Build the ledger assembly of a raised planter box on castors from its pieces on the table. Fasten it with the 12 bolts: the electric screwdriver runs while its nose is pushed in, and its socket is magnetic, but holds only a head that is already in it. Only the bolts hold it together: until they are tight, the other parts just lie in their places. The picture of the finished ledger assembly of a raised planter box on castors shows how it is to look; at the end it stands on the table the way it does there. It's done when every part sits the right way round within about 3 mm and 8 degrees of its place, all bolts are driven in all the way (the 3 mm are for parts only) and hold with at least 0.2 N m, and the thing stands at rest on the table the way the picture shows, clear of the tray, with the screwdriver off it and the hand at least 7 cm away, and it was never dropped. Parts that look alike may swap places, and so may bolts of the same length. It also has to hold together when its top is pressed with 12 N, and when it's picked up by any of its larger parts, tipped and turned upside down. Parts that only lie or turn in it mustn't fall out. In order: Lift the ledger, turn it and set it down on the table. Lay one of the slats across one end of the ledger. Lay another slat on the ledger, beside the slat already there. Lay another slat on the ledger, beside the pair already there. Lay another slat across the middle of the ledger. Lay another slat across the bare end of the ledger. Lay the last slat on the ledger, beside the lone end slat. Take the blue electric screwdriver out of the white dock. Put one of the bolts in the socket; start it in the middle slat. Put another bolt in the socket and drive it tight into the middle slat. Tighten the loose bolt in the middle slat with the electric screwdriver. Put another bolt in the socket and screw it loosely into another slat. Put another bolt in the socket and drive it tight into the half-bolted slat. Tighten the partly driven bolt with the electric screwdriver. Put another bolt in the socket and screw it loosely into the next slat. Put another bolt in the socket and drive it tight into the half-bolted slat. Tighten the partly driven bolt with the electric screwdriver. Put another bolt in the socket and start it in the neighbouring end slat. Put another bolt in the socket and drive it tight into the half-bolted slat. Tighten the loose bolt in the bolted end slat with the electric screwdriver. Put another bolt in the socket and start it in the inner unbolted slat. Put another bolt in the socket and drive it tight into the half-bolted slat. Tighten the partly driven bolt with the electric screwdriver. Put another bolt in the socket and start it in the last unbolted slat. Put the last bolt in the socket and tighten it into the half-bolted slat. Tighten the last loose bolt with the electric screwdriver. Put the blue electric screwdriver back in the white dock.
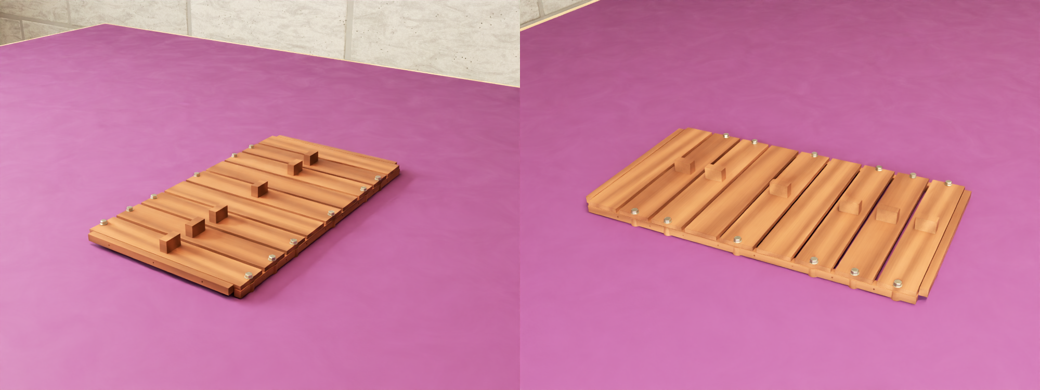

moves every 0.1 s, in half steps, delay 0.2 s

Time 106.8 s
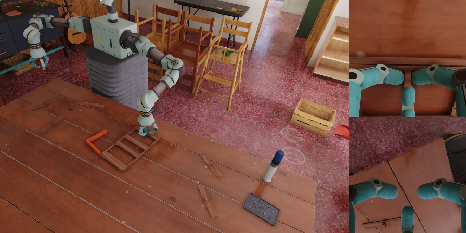C540 R287716622500600500599500515030t500477633i520511633m480511632e273658692 L479748504503600501600497493014t500516633i514492633m488493633e518664557

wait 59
L500492502
L498486502
L497472505500502500500
L491462508500506500500
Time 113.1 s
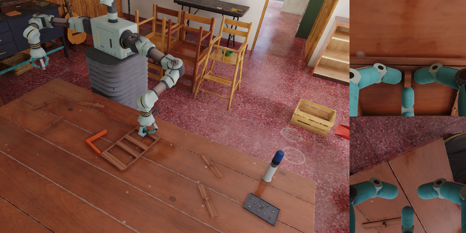C540 R287716622500600500599500515030t500477633i520511633m480511632e273658692 L479748504503600501600497493020t500518633i516491633m485491633e518664557

L478456516500518500500
L460458529502532500500m499500500
L436466545502550500500
L418474556502564502500t500501500i501499500
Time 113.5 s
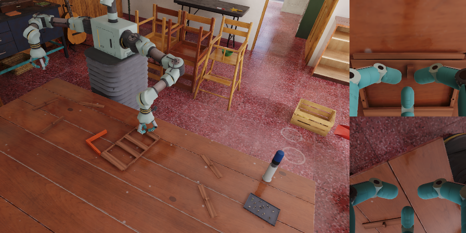C540 R287716622500600500599500515030t500477633i520511633m480511632e273658692 L478743505503600501599497489020t500518633i516491633m485491633e519662557

L404484567502576502500
L396488572502582502500m499499500
L393492574502584502500
L393492574503584504500t500501500i501500500
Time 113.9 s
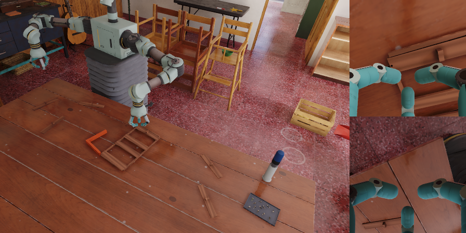C540 R287716623500600500599500515030t500477633i520511633m480511632e273658692 L465738514503600501590498456022t500519633i516490633m484491633e517662556

L394492572503584504500e446516456
L394492572502584502500m499500500
L394492570500584502500i501499500
L392492572502586502500t500501500
